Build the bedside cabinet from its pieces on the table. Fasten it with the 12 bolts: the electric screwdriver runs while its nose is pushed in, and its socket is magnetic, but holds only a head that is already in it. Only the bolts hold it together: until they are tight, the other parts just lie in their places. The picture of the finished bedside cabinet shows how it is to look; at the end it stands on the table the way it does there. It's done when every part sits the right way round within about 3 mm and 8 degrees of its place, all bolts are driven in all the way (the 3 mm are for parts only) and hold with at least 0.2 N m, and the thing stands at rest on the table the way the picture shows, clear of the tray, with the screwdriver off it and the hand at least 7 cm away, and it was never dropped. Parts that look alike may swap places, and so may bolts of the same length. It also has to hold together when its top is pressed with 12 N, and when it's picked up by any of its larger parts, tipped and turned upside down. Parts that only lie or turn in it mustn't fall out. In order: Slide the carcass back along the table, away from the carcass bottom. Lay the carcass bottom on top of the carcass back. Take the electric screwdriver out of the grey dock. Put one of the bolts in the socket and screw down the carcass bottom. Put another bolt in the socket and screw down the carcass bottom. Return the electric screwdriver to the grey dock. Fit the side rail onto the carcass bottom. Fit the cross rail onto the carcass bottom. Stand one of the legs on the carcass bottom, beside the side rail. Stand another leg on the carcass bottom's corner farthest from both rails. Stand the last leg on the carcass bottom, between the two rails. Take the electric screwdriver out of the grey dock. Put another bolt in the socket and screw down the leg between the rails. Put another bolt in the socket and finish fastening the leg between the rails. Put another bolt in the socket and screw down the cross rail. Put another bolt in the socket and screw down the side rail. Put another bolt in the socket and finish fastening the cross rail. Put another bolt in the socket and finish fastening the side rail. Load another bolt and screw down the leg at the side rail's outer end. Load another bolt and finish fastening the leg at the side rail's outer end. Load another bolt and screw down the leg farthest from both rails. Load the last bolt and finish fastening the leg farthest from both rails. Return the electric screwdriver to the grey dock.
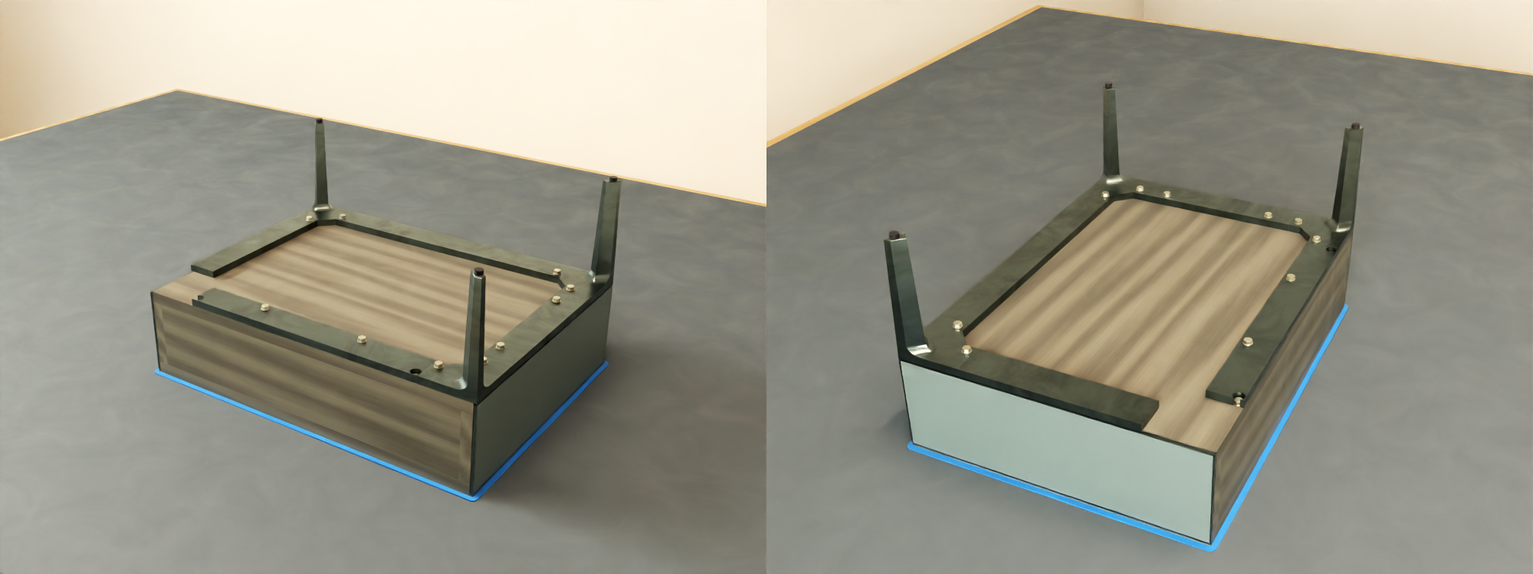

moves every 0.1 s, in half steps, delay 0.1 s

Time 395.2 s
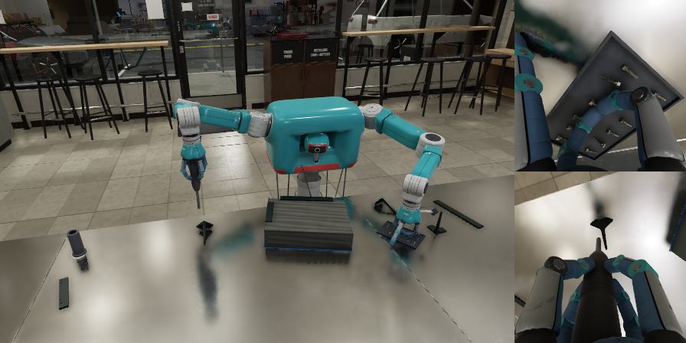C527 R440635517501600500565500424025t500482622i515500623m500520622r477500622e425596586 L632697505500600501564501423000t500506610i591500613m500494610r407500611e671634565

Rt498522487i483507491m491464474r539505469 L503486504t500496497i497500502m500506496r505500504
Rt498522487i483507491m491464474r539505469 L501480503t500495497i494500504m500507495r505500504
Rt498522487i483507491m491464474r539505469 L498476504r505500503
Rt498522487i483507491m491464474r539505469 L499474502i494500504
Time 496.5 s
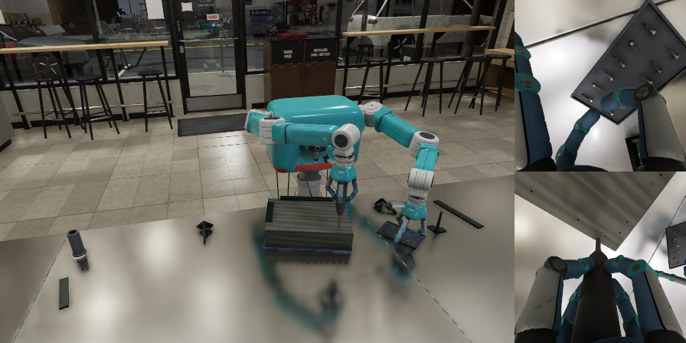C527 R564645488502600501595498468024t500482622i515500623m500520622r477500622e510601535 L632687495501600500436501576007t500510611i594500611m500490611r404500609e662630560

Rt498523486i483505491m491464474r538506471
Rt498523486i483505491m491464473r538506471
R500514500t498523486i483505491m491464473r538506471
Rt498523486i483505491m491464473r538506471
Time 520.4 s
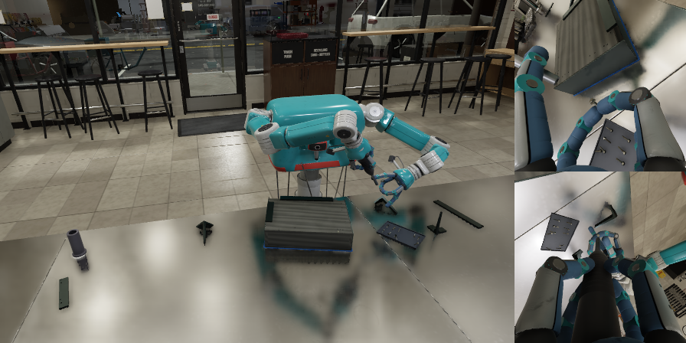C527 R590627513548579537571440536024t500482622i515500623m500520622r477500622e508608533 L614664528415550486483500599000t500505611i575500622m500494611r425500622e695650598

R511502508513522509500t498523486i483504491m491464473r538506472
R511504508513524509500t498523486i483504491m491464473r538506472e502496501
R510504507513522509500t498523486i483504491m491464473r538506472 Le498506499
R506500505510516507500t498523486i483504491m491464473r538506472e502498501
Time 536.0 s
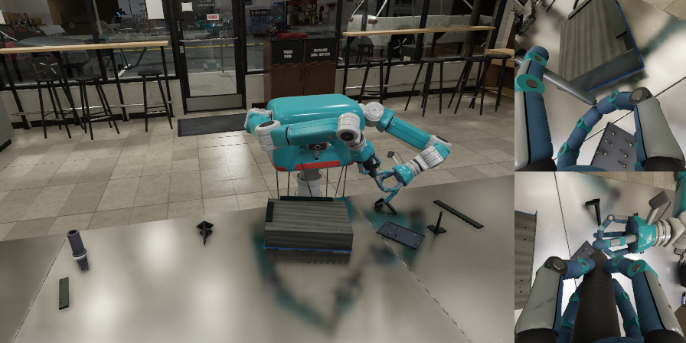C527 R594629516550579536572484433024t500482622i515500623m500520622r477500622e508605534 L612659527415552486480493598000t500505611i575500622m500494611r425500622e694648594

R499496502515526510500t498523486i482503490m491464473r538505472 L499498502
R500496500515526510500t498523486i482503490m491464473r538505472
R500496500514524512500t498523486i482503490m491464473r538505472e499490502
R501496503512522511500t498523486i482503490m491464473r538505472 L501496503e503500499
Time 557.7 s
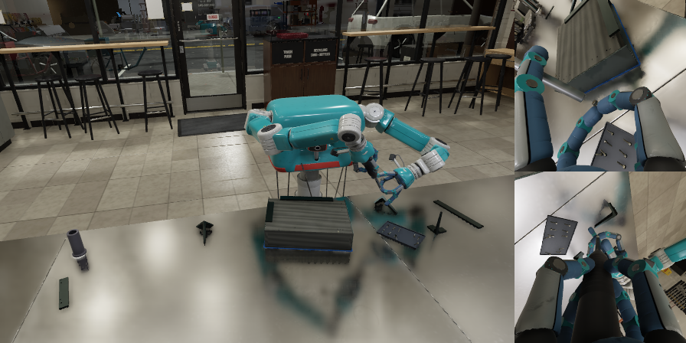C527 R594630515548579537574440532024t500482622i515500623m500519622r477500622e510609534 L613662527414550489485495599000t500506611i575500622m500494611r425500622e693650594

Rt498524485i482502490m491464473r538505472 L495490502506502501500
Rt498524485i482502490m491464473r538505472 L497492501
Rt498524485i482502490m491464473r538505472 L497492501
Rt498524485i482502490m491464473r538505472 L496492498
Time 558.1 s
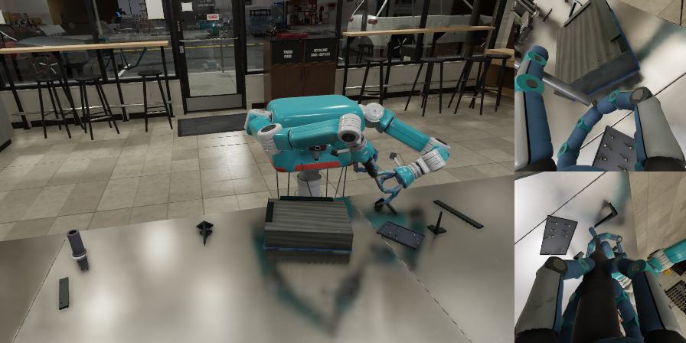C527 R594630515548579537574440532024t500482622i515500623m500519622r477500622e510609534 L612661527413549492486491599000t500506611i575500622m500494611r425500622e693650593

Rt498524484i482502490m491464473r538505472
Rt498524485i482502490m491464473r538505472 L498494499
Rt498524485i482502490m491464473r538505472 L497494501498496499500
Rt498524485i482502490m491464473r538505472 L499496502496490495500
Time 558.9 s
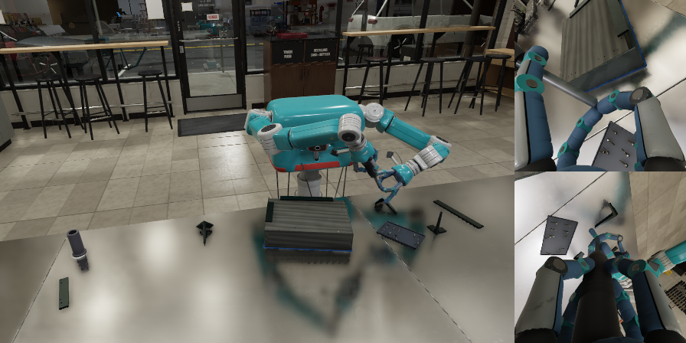C527 R593630515548580537574441532024t500482622i515500623m500519622r477500622e510609534 L612660526417552482477496597000t500506611i575500622m500494611r425500622e695648595

Rt498524484i482502490m491464473r538505472 L499498502506504501500
Rt498524485i482502490m491464473r538505472 L499498502505506503500
Rt498524485i482502490m491464473r538505472 L499496502504504502500
Rt498524485i482502490m491464473r538505472
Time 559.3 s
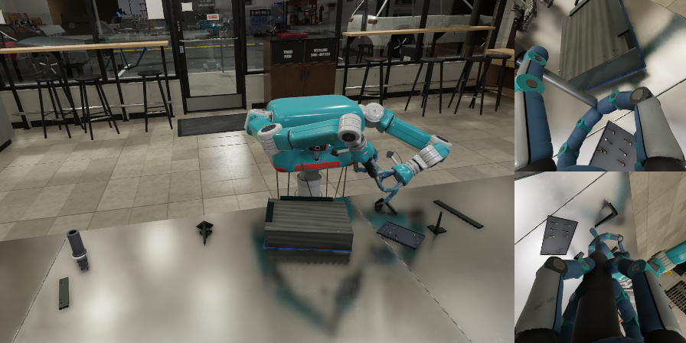C527 R594630515548580537574441532024t500482622i515500623m500519622r477500622e510609534 L612660527416552485478492597000t500506611i575500622m500494611r425500622e694648594

Rt498524484i482502490m491464473r538505472
Rt498524485i482502490m491464473r538505472
Rt498524485i482502490m491464473r538505472
Rt498524485i482502490m491464473r538505472
Rt498524485i482502490m491464473r538505472
Rt498524485i482502490m491464473r538505472
Rt498524485i482502490m491464473r538505472
Rt498524484i482502490m491464473r538505472
Rt498524484i482502490m491464473r538505472
Rt498524485i482502490m491464473r538505472
Rt498524485i482502490m491464473r538505472
Rt498524485i482502490m491464473r538505472
Rt498524484i482502490m491464473r538505472
Rt498524484i482502490m491464473r538505472
Rt498524484i482502490m491464473r538505472
Rt498524485i482502490m491464473r538505472
Rt498524485i482502490m491464473r538505472
Rt498524485i482502490m491464473r538505472
Rt498524484i482502490m491464473r538505472
Rt498524484i482502490m491464473r538504472
Rt498524484i482502490m491464473r538504472
Rt498524485i482502490m491464473r538504472
Rt498524485i482502490m491464473r538504472
Rt498524484i482502490m491464473r538504472
Rt498524484i482502490m491464473r538504472
Rt498524484i482502490m491464473r538504472
Rt498524485i482502490m491464473r538504472
Rt498524485i482502490m491464473r538504472
Rt498524484i482502490m491464473r538504472
Rt498524484i482502490m491464473r538504472
Rt498524484i482502490m491464473r538504472
Rt498524484i482502490m491464473r538504472 Lt500497498
Rt498524485i482502490m491464473r538504472
Rt498524485i482502490m491464473r538504472
Rt498524484i482502490m491464473r538504472
Rt498524484i482502490m491464473r538504472
R501496503504506502500t498524484i482502490m491464473r538504472 L499498502500502500500
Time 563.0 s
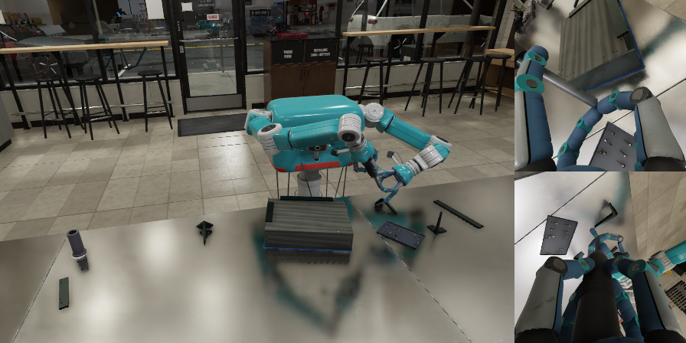C527 R594630515548580537574441532024t500482622i515500623m500519622r477500622e510609534 L612660527416552485478492597000t500506611i575500622m500494611r425500622e694648594

R501496503511516506500t498524484i482502490m491464473r538504472 L499498502497502501500
R499496502513524509500t498524484i482502490m491464472r538504472 L499498502496502500500
R499496502515526510500t498524484i482502490m491464472r538504472
R501496503515526510500t498524484i482502490m491464473r538504472 L499496502
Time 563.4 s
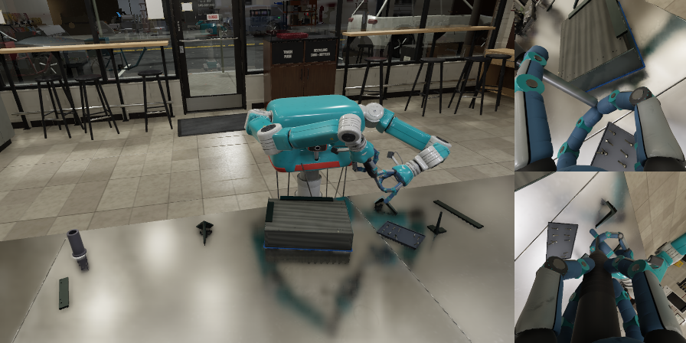C527 R594630515548579537580443517024t500482622i515500623m500519622r477500622e510609534 L612660526416552486479493598000t500506611i575500622m500494611r425500622e694648594

R502496501515526510500t498524484i482502490m491464473r538504472
R502496501515526510500t498524484i482502490m491464473r538504472
R501496503515526510500t498524484i482502490m491464473r538504472
R499494502515526510500t498524484i482502490m491464473r538504472
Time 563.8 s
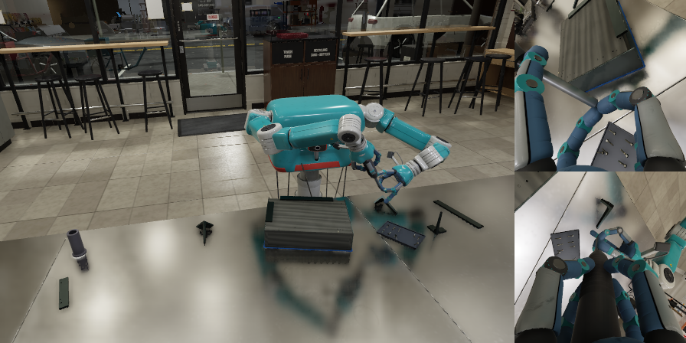C527 R594630515549579537586450491024t500482622i515500623m500519622r477500622e510608534 L612660526416552486479493598000t500506611i575500622m500494611r425500622e694648594

R501494503515526510500t498524484i482502490m491464473r538504472
R501494503515526510500t498524485i482502490m491464473r538504472
R499496502515524510500t498524484i482502490m491464472r538504472e497490501
R499496502515524510500t498524484i482502490m491464472r538504472 Le502496501
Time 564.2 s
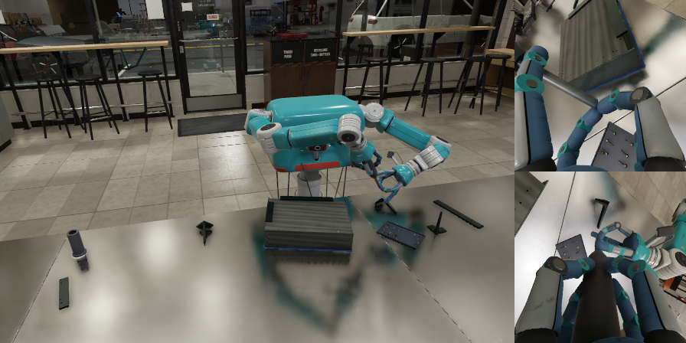C527 R594630515549579537586460469024t500482622i515500623m500519622r477500622e509607534 L612660526416552486479493598000t500506611i575500622m500494611r425500622e694647594

R501496503513526509500t498524484i482502490m491464473r538504472e496494500
R501498503514526512500t498524484i482502490m491464473r538504472 L501500503e503504499
R499488502514526512500t498524484i482502490m491464473r538504472e497488501
R499498502515526510500t498524485i483502490m491464473r538504472
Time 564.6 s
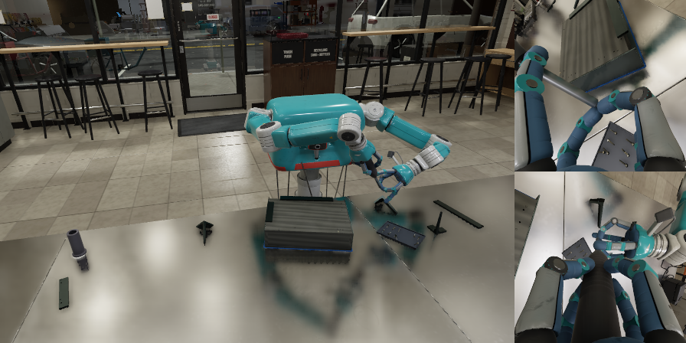C527 R594630516549579536581473448024t500482622i515500623m500520622r477500622e509607534 L612660527416552486479493598000t500506611i575500622m500494611r425500622e694648594

R500490500513526509500t498524485i482502490m491464473r538504472 L500492500
R499496502514526512500t498524485i482502490m491464473r538504472
R500496500514526512500t498524484i482502490m491464473r538504472
R500496500511520508500t498524484i482502490m491464473r538504472
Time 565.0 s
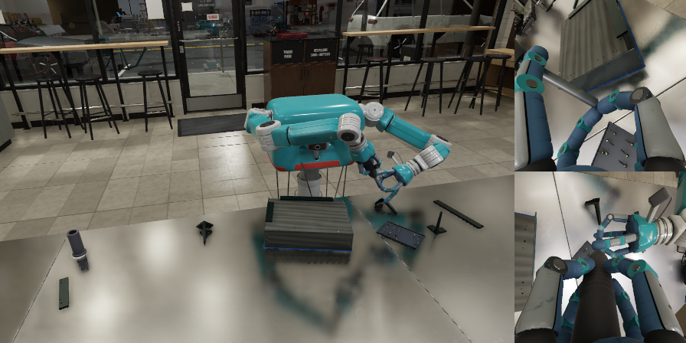C527 R594630515550579535572484433024t500482622i515500623m500519622r477500622e509605534 L612659526416552486479493598000t500506611i575500622m500494611r425500622e694647594

Rt498524484i482502490m491464473r538504472 L499496502502498501500
Rt498524484i482502490m491464473r538504472
Rt498524484i483502490m491464473r538504472 L501496503503498499500
Rt498524485i483502490m491464473r538504472
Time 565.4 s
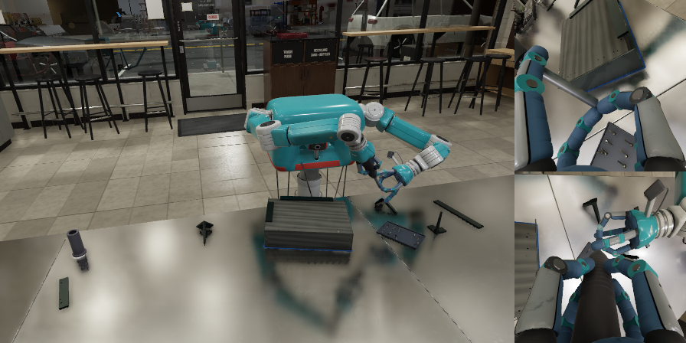C527 R594630515550579535568489428024t500482622i515500623m500520622r477500622e509605534 L612659526416552485478492597000t500506611i575500622m500494611r425500622e694647594

Rt498524485i482502490m491464473r538504472
Rt498524484i482502490m491464473r538504472
Rt498524484i482502490m491464473r538504472
Rt498524484i483502490m491464473r538504472
Rt498524485i483502490m491464473r538504472
Rt498524485i483502491m491464473r538504472
Rt498524485i483502491m491464473r538504472
Rt498524485i482502491m491464473r538504472
R499496502499500502500t498524484i482502490m491464473r538504472
Rt498524485i482502490m491464473r538504472
Rt498524485i482502490m491464473r538504472
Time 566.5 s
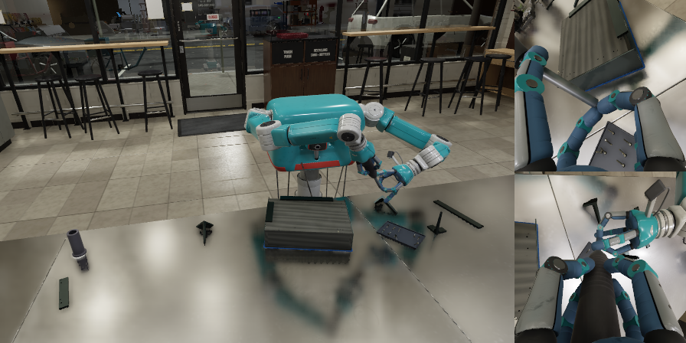C527 R594630515550579535568489428024t500482622i515500623m500520622r477500622e509605534 L612659526416552486478491597000t500506611i575500622m500494611r425500622e694647594

Rt498524485i482502490m491464473r538504472
Rt498524485i482502490m491464473r538504472
Rt498524485i482502490m491464473r538504472
Rt498524485i482502490m491464473r538504472
Rt498524485i482502490m491464473r538504472
Rt498524485i482502490m491464473r538504472
Rt498524485i482502490m491464473r538504472
Rt498524485i482502490m491464473r538504472
Rt498524485i482502490m491464473r538504472
Rt498524485i482502490m491464473r538504472
Rt498524485i482502490m491464473r538504472
Rt498524485i482502490m491464473r538504472
Rt498524485i482502490m491464473r538504472
Rt498524485i482502490m491464473r538504472
Rt498524485i482502490m491464473r538504472
Rt498524485i482502490m491464473r538504472 L501498503
Rt498524485i482502490m491464473r538504472 L502502505
Rt498524485i482502490m491464473r538504472 L505506507
Rt498524485i482502490m491464473r538504472 L507510508497502501500
R499492502t498524485i482502490m491464473r538504472 L507512508496504500500
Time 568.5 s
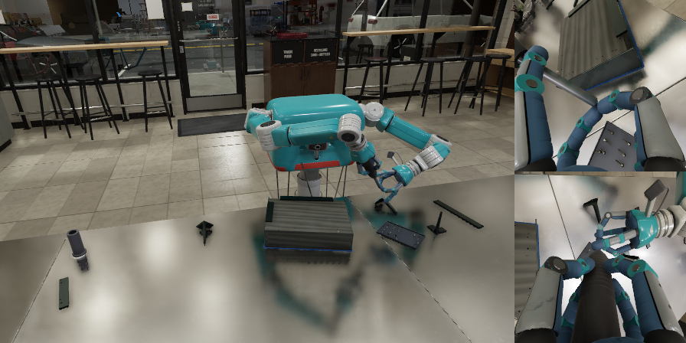C527 R594630515550579536569489428024t500482622i515500623m500520622r477500622e509605534 L613660527416552485478492597000t500506611i575500622m500494611r425500622e695647595

Rt498524485i482502490m491464473r538504472 L506514505493504501500t500496497m500505497
Rt498524485i482502490m491464473r538504472 L506512505490506502500
Rt498524485i482502490m491464473r538504472 L503508506490506502500
Rt498524485i482502490m491464473r538504472 L502502505493504501500
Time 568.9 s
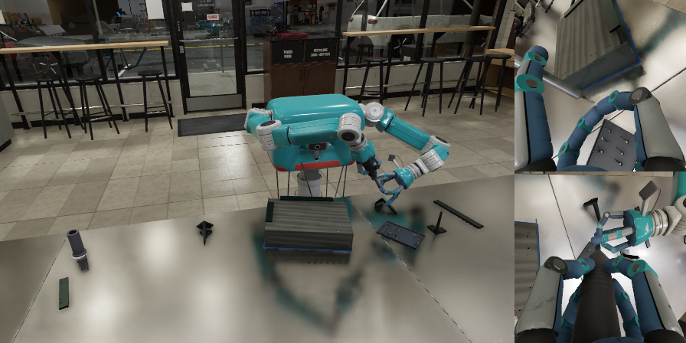C527 R594630515550579535568489428024t500482622i515500623m500520622r477500622e509605534 L614664528415551486482497598000t500505610i575500622m500496609r425500622e695650597

Rt498524485i482502490m491464473r538504472 L501498503
Rt498524485i482502490m491464473r538504472
Rt498524485i482502490m491464473r538504472
Rt498524485i482502490m491464473r538504472
Rt498524485i482502490m491464473r538504472
Rt498524485i482502490m491464473r538504472 L501498503
Rt498524485i482502490m491464473r538504472
Rt498524485i482502490m491464473r538504472
Rt498524485i482502490m491464473r538504472 L499496502
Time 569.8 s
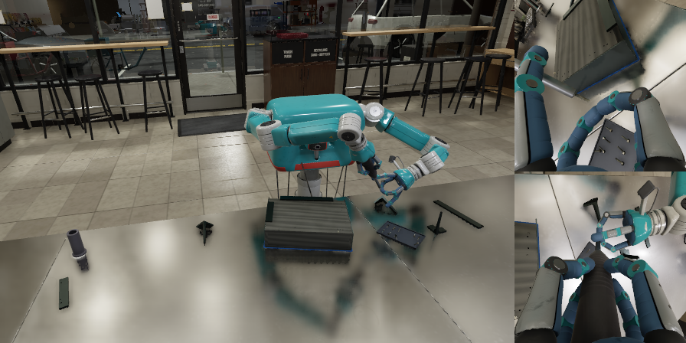C527 R594630515550579535568489428024t500482622i515500623m500520622r477500622e509605534 L615665528415550486483499599000t500505610i575500622m500496609r425500622e695651598

Rt498524485i482502490m491464473r538504472
Rt498524485i482502490m491464473r538504472
Rt498524485i482502490m491464473r538504472
Rt498524485i482502490m491464473r538504472
Rt498524485i482502490m491464473r538504472
Rt498524485i482502490m491464473r538504472
Rt498524485i482502490m491464473r538504472
Rt498524485i482502490m491464473r538504472
Rt498524485i482502490m491464473r538504472
Rt498524485i482502490m491464473r538504472
Rt498524485i482502490m491464473r538504472
Rt498524485i482502490m491464473r538504472
Rt498524485i482502490m491464473r538504472
Rt498524485i482502490m491464473r538504472
Rt498524485i482502490m491464473r538504472
Rt498524485i482502490m491464473r538504472
Rt498524485i482502490m491464473r538504472
Rt498524485i482502490m491464473r538504472
Rt498524485i482502490m491464473r538504472
Rt498524485i482502490m491464473r538504472
Rt498524485i482502490m491464473r538504472
Rt498524485i482502490m491464473r538504472
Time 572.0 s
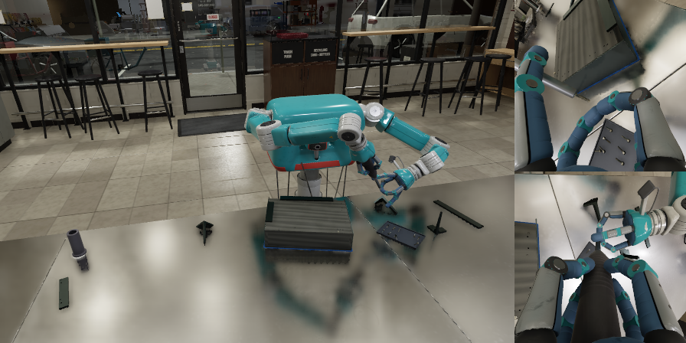C527 R594630515550579535568489428024t500482622i515500623m500520622r477500622e509605534 L615665528415550486483499599000t500505610i575500622m500496609r425500622e695651598

Rt498524485i482502490m491464473r538504472 Li501500500r499500500
Rt498524485i482502490m491464473r538504472 Lt500500499i507500497m500501498r493500497
Rt498524485i482502490m491464473r538504472 Lt500505500i514500492m500495500r486500492
Rt498524485i482502490m491464473r538504472 Lt500509501m500491502r482500488
Rt498524485i482502490m491464473r538504472 Li511500493m500491502r485500489
Rt498524485i482502490m491464473r538504472 Li510500493r490500493
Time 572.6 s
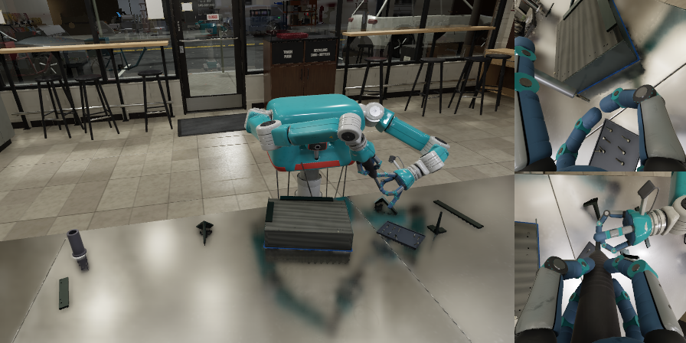C527 R594630515550579535568489428024t500482622i515500623m500520622r477500622e509605534 L615665528415550486483499599010t500512611i589500615m500489610r409500612e695651598

Rt498524485i482502490m491464473r538504472 Li508500494
Rt498524485i482502490m491464473r538504472
Rt498524485i482502490m491464473r538504472 L499498502498500499500
Rt498524485i482502490m491464473r538504472 L499498502496502500500
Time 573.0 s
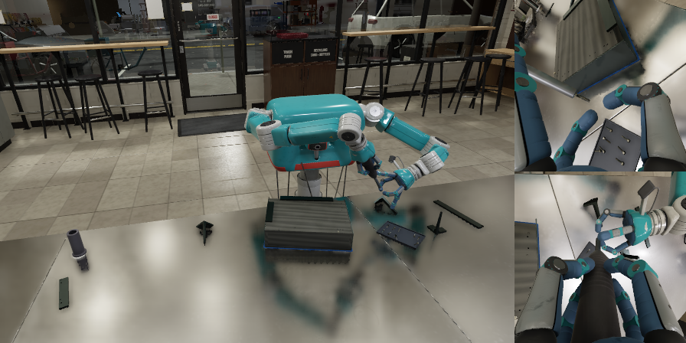C527 R594630515550579535568489428024t500482622i515500623m500520622r477500622e509605534 L614665528415550486483500599014t500514611i596500609m500486611r404500608e695651598

Rt498524485i482502490m491464473r538504472 L500498500493504501500
Rt498524485i482502490m491464473r538504472 L500498500493504501500
Rt498524485i482502490m491464473r538504472 L500498500493504501500
R497494501t498524485i482502490m491464473r538504472 L502498501
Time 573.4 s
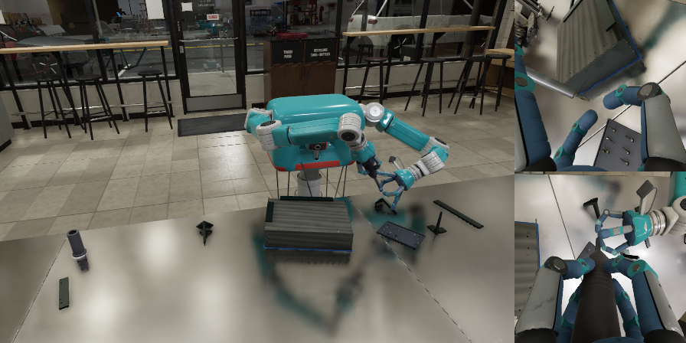C527 R594630515550579535568489428024t500482622i515500623m500520622r477500622e509605534 L614665528414549486486505599014t500514611i596500608m500486611r404500609e694652598

R497492501t498524485i482502490m491464473r538504472 L503500504
R496488500t498524485i482502490m491464473r538504472 L502502505
R494486499t498524485i482502490m491464473r538504472 L502504505
R493484496t498524485i482502490m491464473r538504472 L505506507
